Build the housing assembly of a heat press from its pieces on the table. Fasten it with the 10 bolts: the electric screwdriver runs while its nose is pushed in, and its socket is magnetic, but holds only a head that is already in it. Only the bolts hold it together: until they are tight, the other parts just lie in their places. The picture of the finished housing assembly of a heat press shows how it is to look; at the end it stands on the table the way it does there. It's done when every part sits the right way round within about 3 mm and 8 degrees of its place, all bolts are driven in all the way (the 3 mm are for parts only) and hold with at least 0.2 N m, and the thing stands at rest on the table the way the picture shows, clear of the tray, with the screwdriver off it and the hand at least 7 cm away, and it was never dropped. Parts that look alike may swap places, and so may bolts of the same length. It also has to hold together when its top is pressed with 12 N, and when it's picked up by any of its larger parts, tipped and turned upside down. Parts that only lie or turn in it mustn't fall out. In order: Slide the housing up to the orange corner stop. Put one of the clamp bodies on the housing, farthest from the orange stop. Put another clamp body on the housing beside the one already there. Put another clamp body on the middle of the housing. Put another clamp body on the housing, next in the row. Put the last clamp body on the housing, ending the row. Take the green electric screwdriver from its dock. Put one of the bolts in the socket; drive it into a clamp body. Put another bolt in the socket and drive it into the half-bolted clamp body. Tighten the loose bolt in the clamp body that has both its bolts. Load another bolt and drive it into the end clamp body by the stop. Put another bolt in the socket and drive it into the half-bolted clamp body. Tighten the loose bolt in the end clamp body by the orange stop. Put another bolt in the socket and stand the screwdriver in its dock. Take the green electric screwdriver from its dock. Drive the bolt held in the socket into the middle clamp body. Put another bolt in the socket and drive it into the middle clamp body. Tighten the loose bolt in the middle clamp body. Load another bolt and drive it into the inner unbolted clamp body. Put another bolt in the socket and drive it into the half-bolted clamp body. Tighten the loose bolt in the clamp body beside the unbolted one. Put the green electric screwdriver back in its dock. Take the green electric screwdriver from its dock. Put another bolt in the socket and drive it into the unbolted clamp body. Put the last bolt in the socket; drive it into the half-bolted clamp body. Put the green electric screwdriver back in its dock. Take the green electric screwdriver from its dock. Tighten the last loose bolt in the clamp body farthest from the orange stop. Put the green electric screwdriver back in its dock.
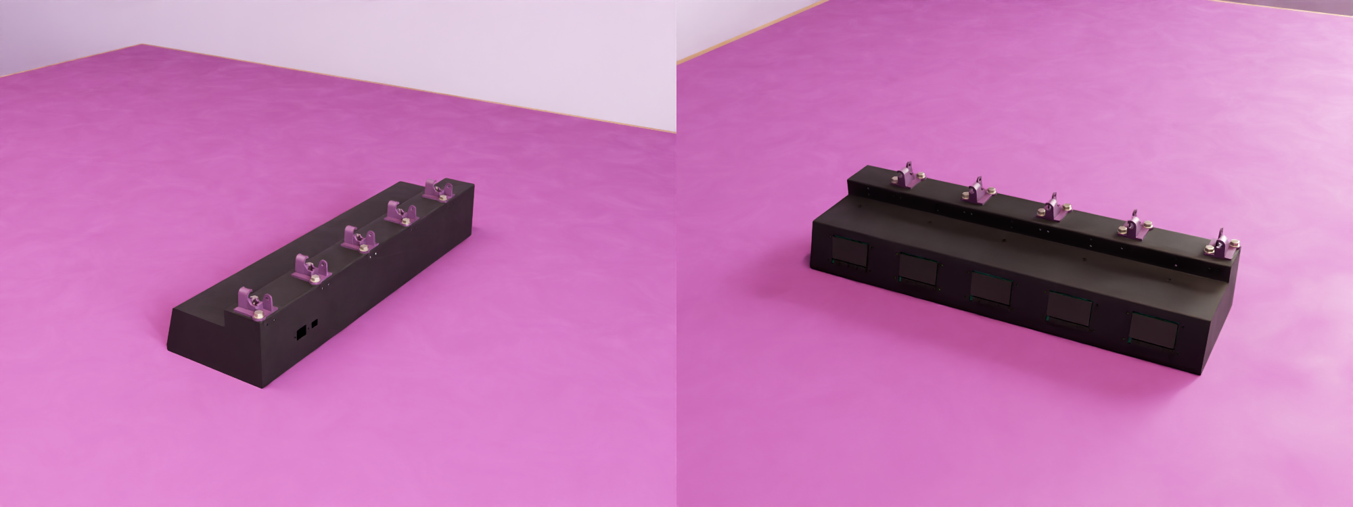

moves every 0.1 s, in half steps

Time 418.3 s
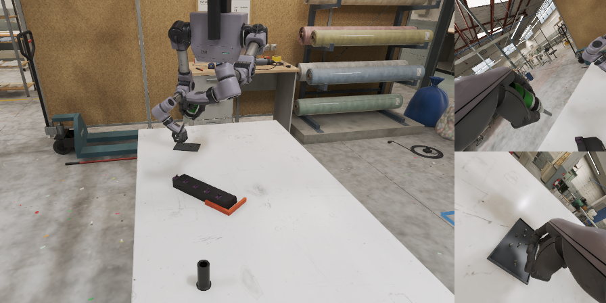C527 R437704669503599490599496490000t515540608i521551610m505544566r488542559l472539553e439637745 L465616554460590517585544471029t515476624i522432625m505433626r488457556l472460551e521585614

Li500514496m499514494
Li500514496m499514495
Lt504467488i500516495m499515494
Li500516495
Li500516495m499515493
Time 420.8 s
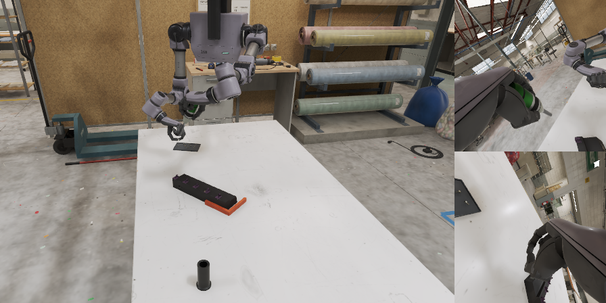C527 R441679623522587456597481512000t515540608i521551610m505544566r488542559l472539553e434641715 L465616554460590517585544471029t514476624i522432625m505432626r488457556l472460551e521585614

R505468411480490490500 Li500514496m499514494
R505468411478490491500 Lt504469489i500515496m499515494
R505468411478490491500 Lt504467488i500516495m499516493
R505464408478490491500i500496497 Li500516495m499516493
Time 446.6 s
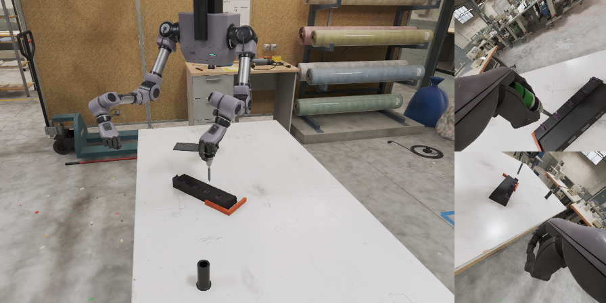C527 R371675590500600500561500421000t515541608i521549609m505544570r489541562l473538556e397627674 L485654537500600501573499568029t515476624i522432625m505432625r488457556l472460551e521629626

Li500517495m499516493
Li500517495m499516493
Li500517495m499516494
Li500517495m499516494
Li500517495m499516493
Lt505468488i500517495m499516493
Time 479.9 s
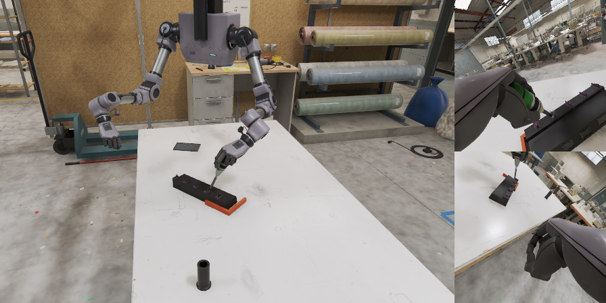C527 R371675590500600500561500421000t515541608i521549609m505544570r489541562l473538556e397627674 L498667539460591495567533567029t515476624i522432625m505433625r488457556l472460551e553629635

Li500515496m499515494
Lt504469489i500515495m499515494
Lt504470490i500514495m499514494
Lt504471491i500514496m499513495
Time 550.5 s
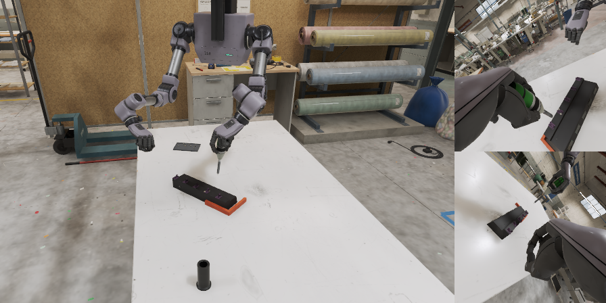C527 R410671574503597474584484448000t515541608i521550609m505544570r489541562l473538556e422628669 L499645532489599507591507540029t515476624i522431625m505432626r488457556l472460551e538614614

R467514519527524500500 L537530485494510489500i500514496m499515494
R467514516525524499500 L535526488494510492500i500514496m499515494
R470514516523522499500 L533522490494510492500t504468489i500516496m499516493
R474514517520518502500 L528520493494508492500t504467488i500516495m499517493
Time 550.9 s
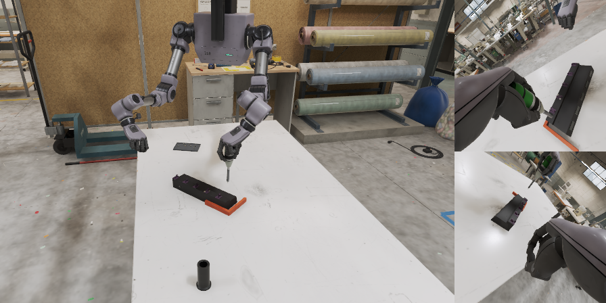C527 R403674579501600493573494432000t515541608i521550609m505544570r489541562l473538556e420627668 L507651530496600503594503533029t515476624i522431626m505432626r488457556l472460551e541613612

R481510512514514502500 L521514495i500516495m499517493
R488504505508510500500 L515508495497502497500t503469489i500516495m499516493
Li500516496m499516493
Lt504468489i500516496m499517493
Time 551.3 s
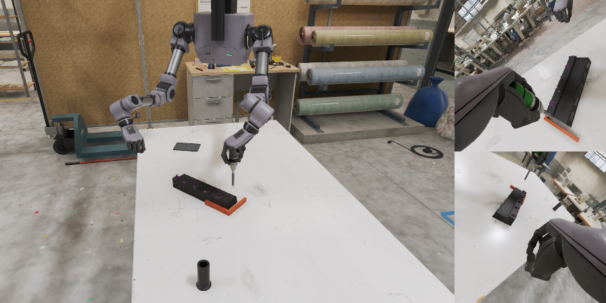C527 R400676581500600500567500426000t515541608i521550609m505544570r489541562l473538556e419627668 L511654529499600500595501531029t515476624i522432625m505432626r488457556l472460551e542613612

Lt504468488i500516495m499517493
Lt504469489i500516495m499516493
Lt503471490i500515496m499515494
Lt503470489i500515495m499516493
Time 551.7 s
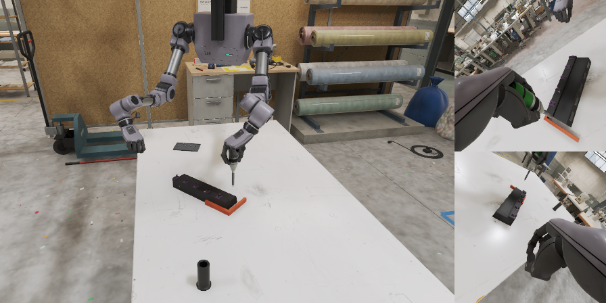C527 R400675581500600500567500426000t515541608i521550609m505544570r489541562l473538556e419627668 L511654529499600500595501531029t515476624i522432626m505432626r488457556l472460551e542613612

Lt503469489i500515495m499516493
L500498500500502500500i500515495m499516493 B501498494
Lt504468489i500516496m499517493 B503494481
Lt504466487i500517495m499518492 B505491469
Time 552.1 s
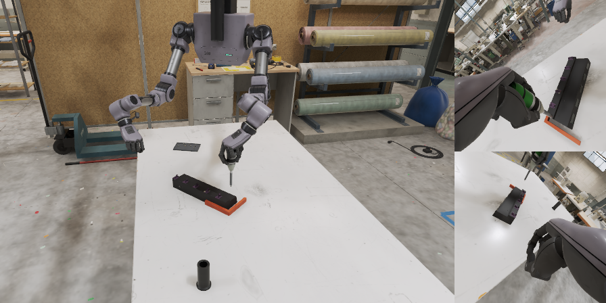C527 R397676583500600500566500425000t515541608i521550609m505544570r489541562l473538556e417627669 L506654528499600501596501528029t514476624i522432625m505432626r488457556l472460551e539613611

Lt504465487i500517495m499518492 B505491469
Lt504468488i500516495m499517493 B503495482
Li500516496m499517493
L508498497t504469489i500515495m499516493
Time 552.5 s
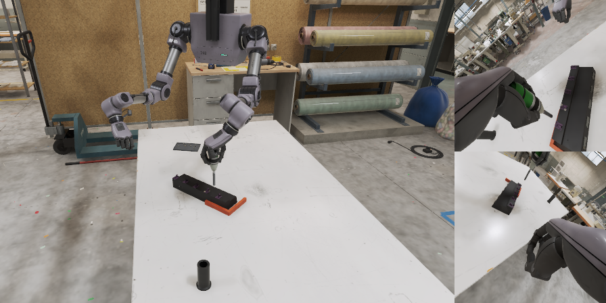C527 R386675589500600500561500421000t515541608i521550609m505544570r489541562l473538556e412627674 L492654528499600501598501522029t515476624i522432625m505432626r488457556l472460551e530613608

Lt504468489i500516496m499517493
Li500516495m499517493
Lt504469489i500515496m499516493
Lt504470490i500515496m499516494
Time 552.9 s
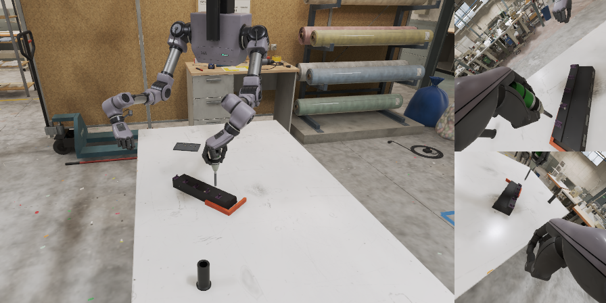C527 R387676589500600500561500421000t515541608i521550609m505544570r489541562l473538556e413627674 L492654528499600501598501522029t515476624i522432626m505432626r488457556l472460551e530613608

Lt503471490i500514496m499515494
Li500514496m499515494
Lt503472491i500514496m499515494
Lt503470490i500515496m499516494
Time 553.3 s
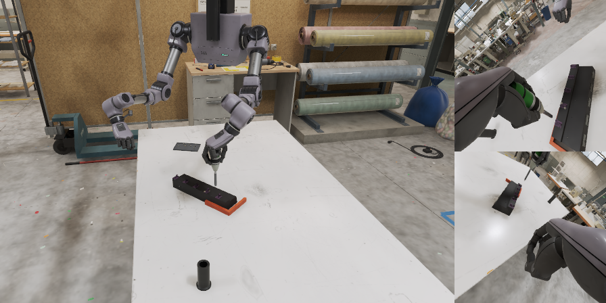C527 R387675589500600500561500421000t515541608i521550609m505544570r489541562l473538556e413627674 L492654527499600501598501522029t515476624i522431626m505432626r488457556l472460551e530613608

Li500515496
Lt503471490i500515496m499515494
Li500515496m499515494
Lt503472491i500514496m499515494
Lt503470490i500515496m499516493
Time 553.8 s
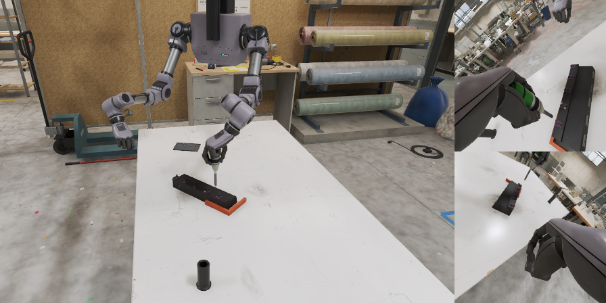C527 R387675589500600500561500421000t515541608i521550609m505544570r489541562l473538556e413627674 L492654527499600501598501522029t515476624i522431626m505432626r488457556l472460551e530613608

Lt503469489i500516495m499516493
Li500516495m499516493
Li500516495m499517493
Lt504468488i500516495
Li500516495
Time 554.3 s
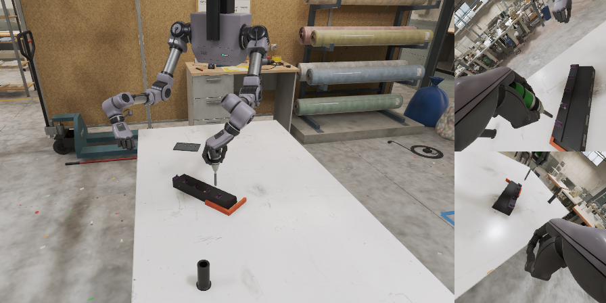C527 R387676589500600500561500421000t515541608i521550609m505544570r489541562l473538556e413627674 L492654527499600501598501522029t515476624i522432625m505432626r488457556l472460551e530613608

Li500516495m499517492
Li500516495m499517492
Li500516495m499517492
Lt504466487i500517495
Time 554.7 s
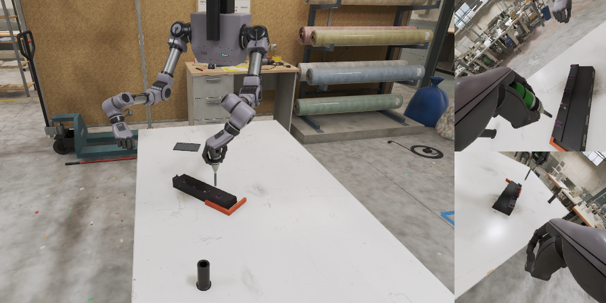C527 R387675589500600500561500421000t515541608i521550609m505544570r489541562l473538556e413627674 L492654527499600501598501522029t515476624i522432625m505432625r488457556l472460551e530613608

Li500517495m499518492
Li500517495
Lt504467488i500516495m499517493
Lt504468488i500516495m499516493
Lt503469489i500515495m499516493
Lt503470490i500515496m499516494
Li500515496m499515494
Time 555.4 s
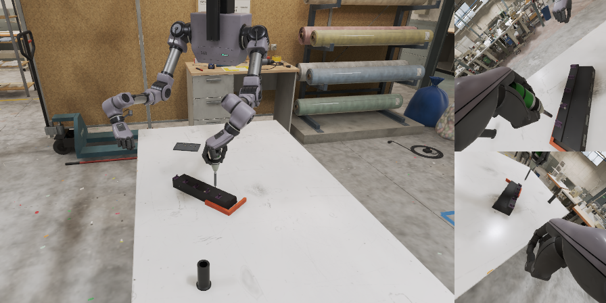C527 R387675589500600500561500421000t515541608i521550609m505544570r489541562l473538556e413627674 L492654527499600501598501522029t515476624i522432625m505432625r488457556l472460551e530613608

Li500515496m499516493
Li500515496m499516494
Lt503471490i500514496m499515494
Li500514496m499515494
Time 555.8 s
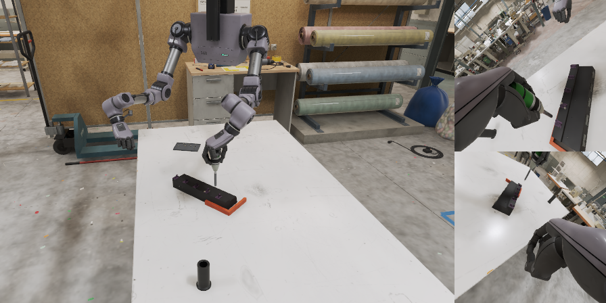C527 R387676589500600500561500421000t515541608i521550609m505544570r489541562l473538556e413627674 L492654527499600501598501522029t515476624i522432625m505432626r488457556l472460551e530613608

Li500514496m499515494
Lt504468489i500516496m499517493
Lt504467488i500516495m499517492
Li500516495m499517492
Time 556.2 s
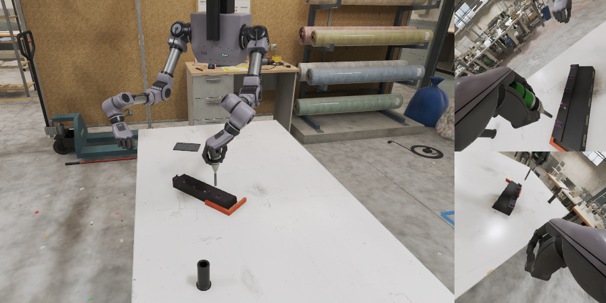C527 R387676589500600500561500421000t515541608i521550609m505544570r489541562l473538556e413627674 L492654527499600501598501522029t515476624i522432626m505432625r488457556l472460551e530613608

Lt504469489i500516495m499517493
Li500515495m499516493
Li500515495m499516493
Lt503467488i500516495m499517493
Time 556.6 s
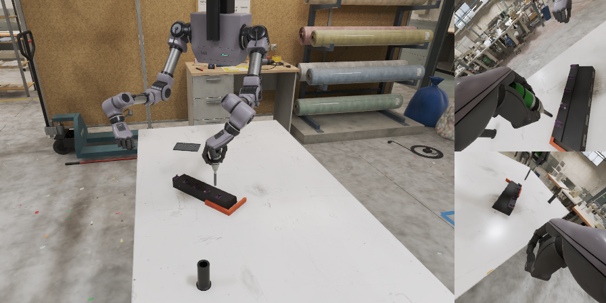C527 R387675589500600500561500421000t515541608i521550609m505544570r489541562l473538556e413627674 L492654527499600501598501522029t515476624i522432625m505432625r488457556l472460551e530613608

Lt504465486i500517495m499518492
Lt504463486i500518495m499519492
Li500518495
Lt504464486i500518495
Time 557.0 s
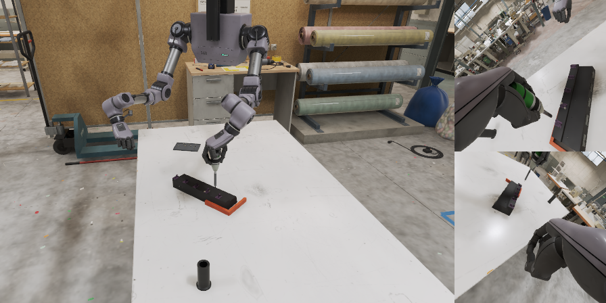C527 R387676589500600500561500421000t515541608i521550609m505544570r489541562l473538556e413627674 L492654527499600501598501522029t515476624i522432625m505432625r488457556l472460551e530613608

Lt504466487i500517495m499517492
Lt503469489i500515496m499516493
Lt503471490i500514496m499515494
Li500514496m499515494
Lt503472491i500514496m499514494
Lt503473491i500513496m499514494
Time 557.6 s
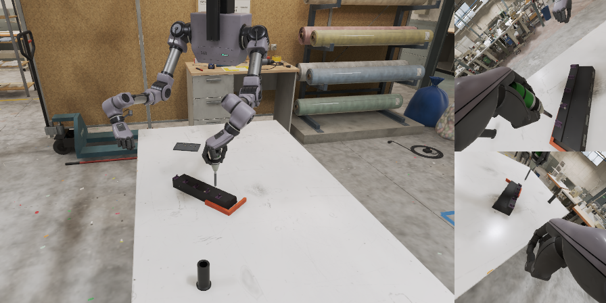C527 R387675589500600500561500421000t515541608i521550609m505544570r489541562l473538556e413627674 L492654527499600501598501522029t515476624i522432625m505432625r488457556l472460551e530613608

Li500513496m499514494
Li500513496m499514494
Lt503471490i500515496m499516494
Lt504465487i500518495m499518492
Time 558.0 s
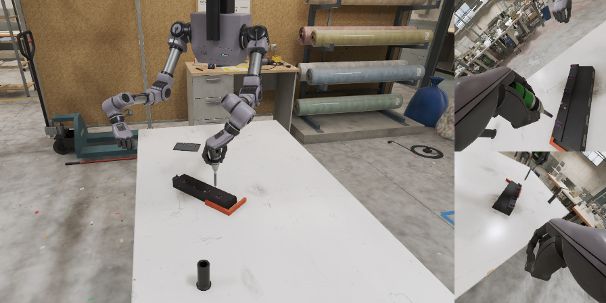C527 R387675589500600500561500421000t515541608i521550609m505544570r489541562l473538556e413627674 L492654527499600501598501522029t515476624i522431625m505432625r488457556l472460551e530613608

Lt504464486i500518495m499519492
Lt504465486i500518494
Lt504466487i500517494m499518492
Lt504468488i500517495m499517493
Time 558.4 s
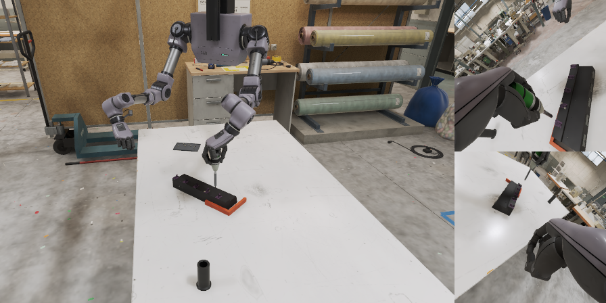C527 R387676589500600500561500421000t515541608i521550609m505544570r489541562l473538556e413627674 L492654527499600501598501522029t515476624i522432625m505432625r488457556l472460551e530613608

Li500516496m499517493
Li500516496m499517493
Li500516495m499517493
Lt504469489i500516495m499517493
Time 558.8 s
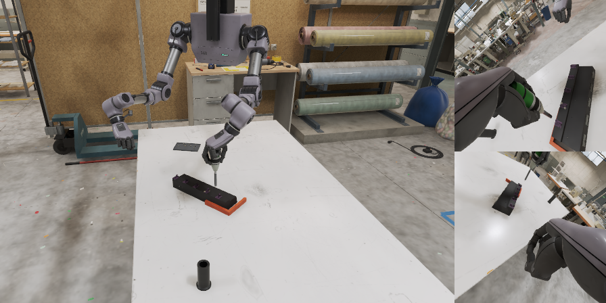C527 R387676589500600500561500421000t515541608i521550609m505544570r489541562l473538556e413627674 L492654527499600501598501522029t515475624i522431626m505432625r488457556l472460551e530613608

Lt503470490i500515496m499516494
Lt503471490i500515496m499516494
Li500515496m499516494
Li500515496m499516494
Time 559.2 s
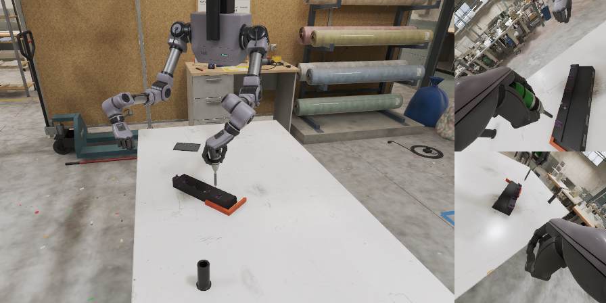C527 R387676589500600500561500421000t515541608i521550609m505544570r489541562l473538556e413627674 L492654527499600501598501522029t514476624i522431626m505432626r488457556l472460551e530613608

Lt503472491i500514496m499515494
Li500514496m499515494
L501506499t503473491i500514496m499515494
L503516500i500514496m499515494
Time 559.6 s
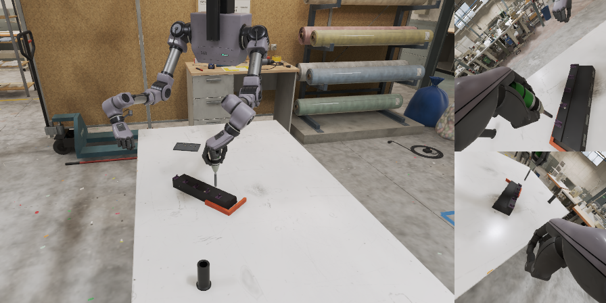C527 R387675589500600500561500421000t515541608i521550609m505544570r489541562l473538556e413627674 L493655527499600501598501522029t515476624i522431626m505432626r488457556l472460551e530613608

L503528497501500501500i500514496m499515494
L503536494t504469489i500516495m499517493
L503534494t504467488i500517495m499518492
L504526496i500517495m499518492
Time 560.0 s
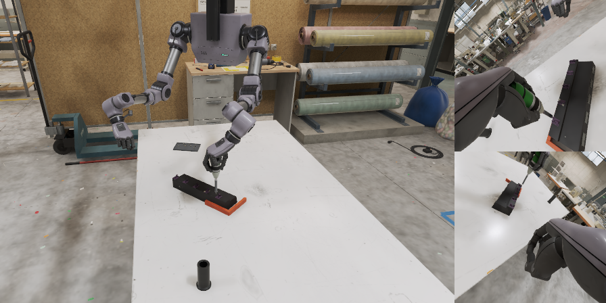C527 R387675589500600500561500421000t515541608i521550609m505544570r489541562l473538556e413627674 L493663527498600502598501522029t515475624i522431626m505432626r488457556l472460551e530612607

L503518497i500517495m499518492
L501508499i500517495m499518492
Li500517495m499518492
Li500517495m499518492
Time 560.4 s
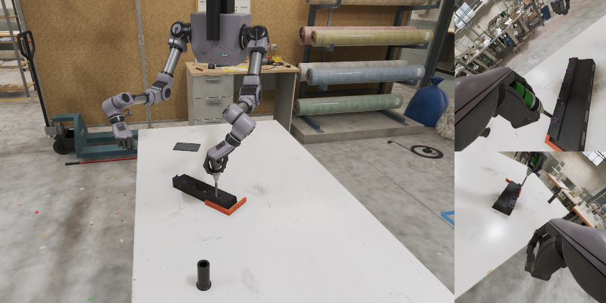C527 R387676589500600500561500421000t515541608i521550609m505544570r489541562l473538556e413627674 L493665527498600501598501522029t515476624i522432626m505432625r488457556l472460551e530612607

Li500517495m499517493
Lt504469489i500516495m499517493
Li500516495m499517493
Lt504470489i500515495m499516493
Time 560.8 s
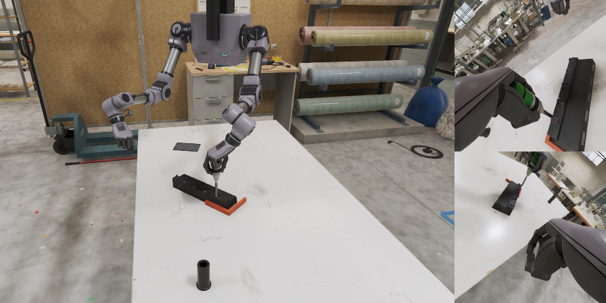C527 R387676589500600500561500421000t515541608i521550609m505544570r489541562l473538556e413627674 L493665527499600501598501522029t515476624i522432625m505432626r488457556l472460551e530612607

Lt504468488i500516495m499517492
Lt504467487i500517495m499518492
Lt504464486i500518495m499519492
Lt504463485i499519494
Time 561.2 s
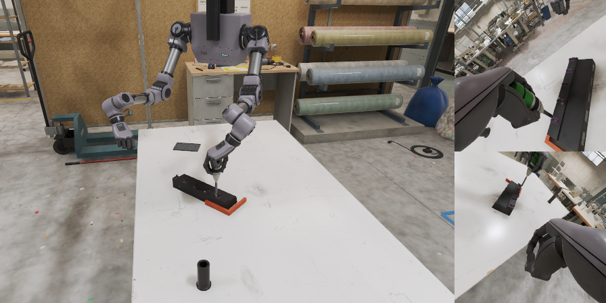C527 R387675589500600500561500421000t515541608i521550609m505544570r489541562l473538556e413627674 L493665527499600501598501522029t515476624i522432625m505432625r488457556l472460551e530612607

Li499519494
Lt504465487i500518495m499518492
Lt505467488i500517495m499518493
Lt504469489i500516496m499517493
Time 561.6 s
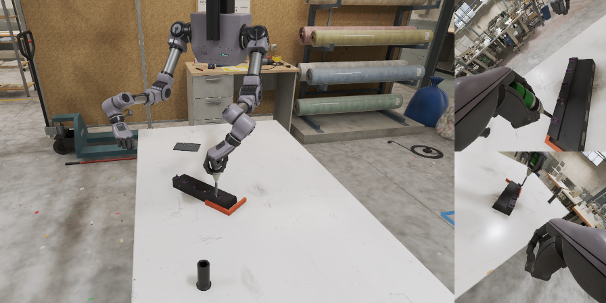C527 R387675589500600500561500421000t515541608i521550609m505544570r489541562l473538556e413627674 L493665527499600501598501522029t515476624i522432625m505432625r488457556l472460551e530612607

Li500515495m499516493
Lt504471490i500514496m499515494
Lt503472491i500514496m499515494
Lt503473491i500513496m499514494
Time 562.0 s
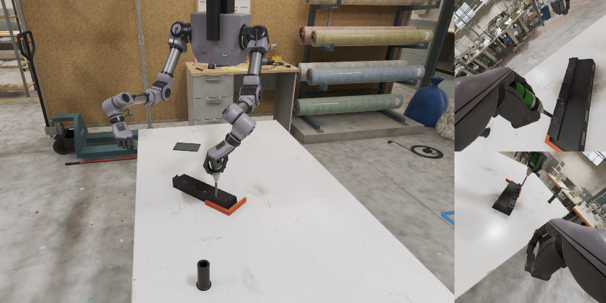C527 R387676589500600500561500421000t515541608i521550609m505544570r489541562l473538556e413627674 L493665527499600501598501522029t515476624i522432625m505432625r488457556l472460551e530612607

Li500514496m499514494
Lt503472491i500514496m499514494
Lt503470490i500515496m499516494
Lt504466487i500518495m499518492
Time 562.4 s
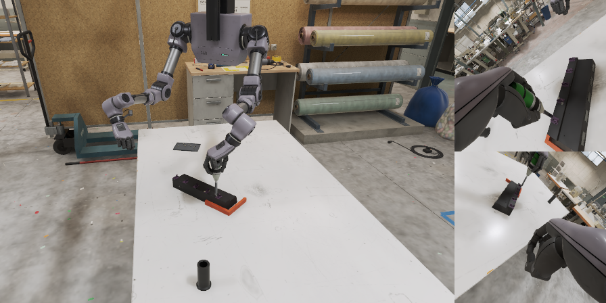C527 R387675589500600500561500421000t515541608i521550609m505544570r489541562l473538556e413627674 L493665527499600501598501522029t515476624i522432625m505432625r488457556l472460551e530612607

Li500517495
Lt504467488i500517495m499517493
Lt503468488i500516495m499517493
Li500516495m499517493
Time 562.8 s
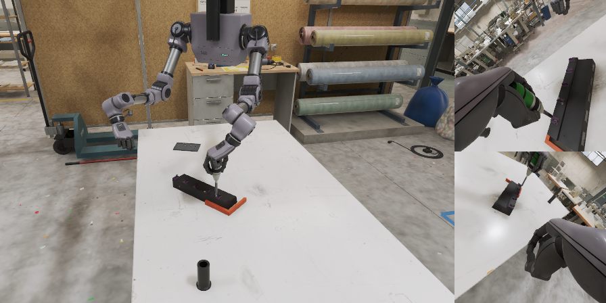C527 R387676589500600500561500421000t515541608i521550609m505544570r489541562l473538556e413627674 L493665527499600501598501522029t515476624i522432625m505432625r488457556l472460551e530612607

Lt503469489i500516495m499516493
Li500516495m499516493
Lt504469489i500515496m499516493
Li500515496m499516493
Li500516496
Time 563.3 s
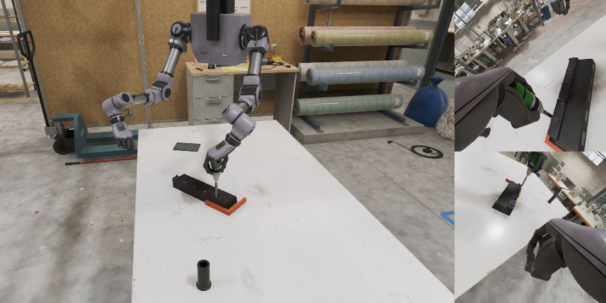C527 R387676589500600500561500421000t515541608i521550609m505544570r489541562l473538556e413627674 L493665527499600501598501522029t515476624i522432625m505432625r488457556l472460551e530612607

Li500516495m499516493
Li500516495m499516493
Li500515496m499516494
Lt504470490i500515496m499516494
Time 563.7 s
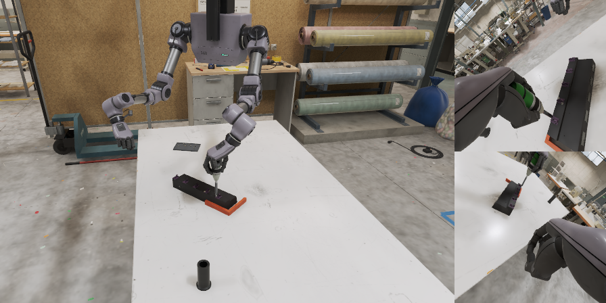C527 R387676589500600500561500421000t515541608i521550609m505544570r489541562l473538556e413627674 L493665527499600501598501522029t515476624i522432625m505432625r488457556l472460551e530612607

Li500515496m499516494
Li500515496m499516494
Lt503471491i500515496m499515494
Li500514496m499515494
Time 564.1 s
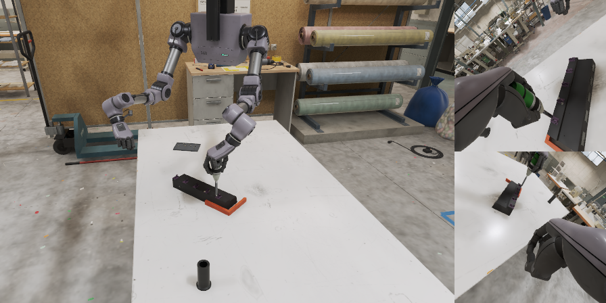C527 R387676589500600500561500421000t515541608i521550609m505544570r489541562l473538556e413627674 L493665527499600501598501522029t515476624i522431626m505432626r488457556l472460551e530612607

Lt503472491i500514496m499515494
Lt503473491i500514496m499515494
Li500514496m499514494
Lt503472491i500514496m499515494
Lt503469489i500516495m499516493
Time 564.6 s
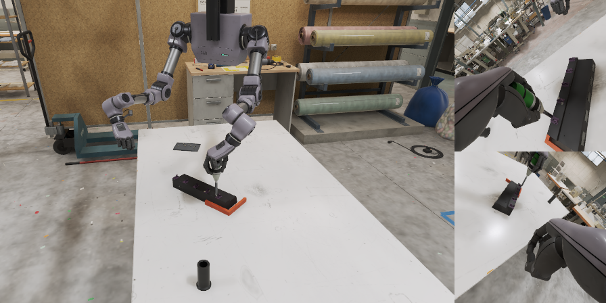C527 R387675589500600500561500421000t515541608i521550609m505544570r489541562l473538556e413627674 L493665527499600501598501522029t515476624i522431626m505432626r488457556l472460551e530612607

Lt503468488i500516495m499517493
Li500516495m499517493
Li500516495m499517493
Li500516495m499517493
Li500516495m499517493
Li500516495m499517493
Lt504469489i500516495m499517493
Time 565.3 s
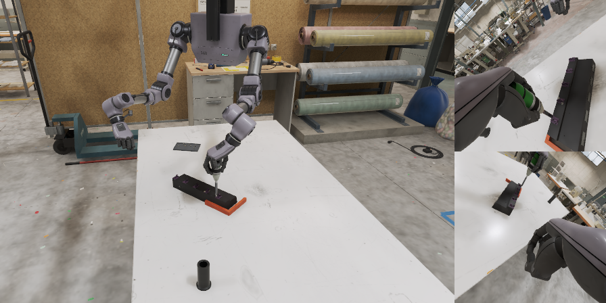C527 R387676589500600500561500421000t515541608i521550609m505544570r489541562l473538556e413627674 L493665527499600501598501522029t514476624i522432625m505432626r488457556l472460551e530612607

Lt504470489i500515495m499516493
Lt504470490i500515496
Li500515496m499516494
Li500515496m499516494
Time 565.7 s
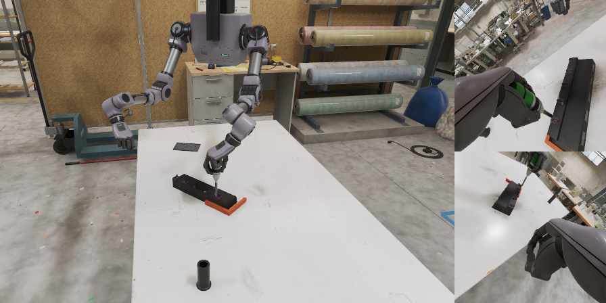C527 R387675589500600500561500421000t515541608i521550609m505544570r489541562l473538556e413627674 L493665527499600501598501522029t515476624i522431625m505432626r488457556l472460551e530612607

Li500515495m499516493
Li500515496m499516494
Lt503471490i500515496m499515494
Lt503470490i500515496m499516494
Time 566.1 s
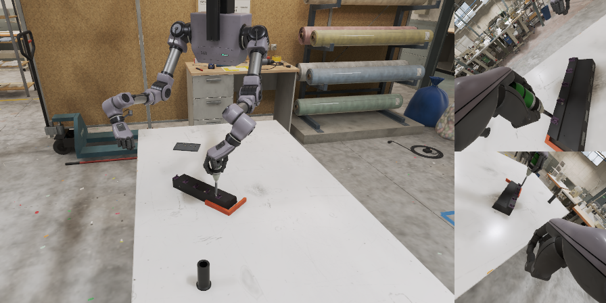C527 R387676589500600500561500421000t515541608i521550609m505544570r489541562l473538556e413627674 L493665527499600501598501522029t515476624i522431625m505432626r488457556l472460551e530612607

Li500515496m499516494
Lt503471490i500515496m499516494
Li500515496m499516493
Li500515496m499515493
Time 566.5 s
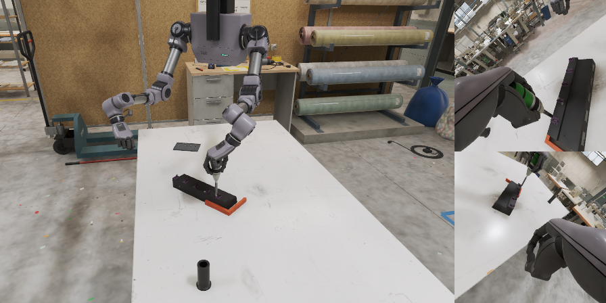C527 R387676589500600500561500421000t515541608i521550609m505544570r489541562l473538556e413627674 L493665527499600501598501522029t515476624i522431626m505432626r488457556l472460551e530612607

Li500515496m499515493
Li500515496m499515494
Lt503470490i500515496m499516494
Lt503469489i500516495m499516493
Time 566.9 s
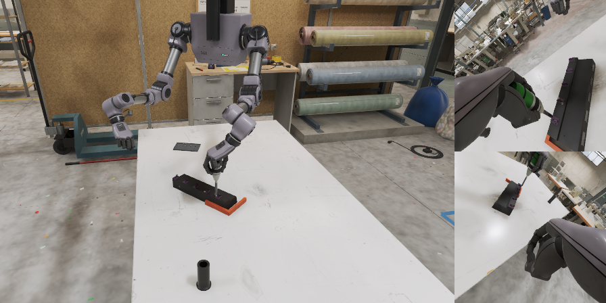C527 R387676589500600500561500421000t515541608i521550609m505544570r489541562l473538556e413627674 L493665527499600501598501522029t515476624i522431626m505432626r488457556l472460551e530612607

Li500516495m499516493
Li500516495m499516493
Li500516495m499516493
Li500516495m499517493
Lt503468488i500516495m499517493
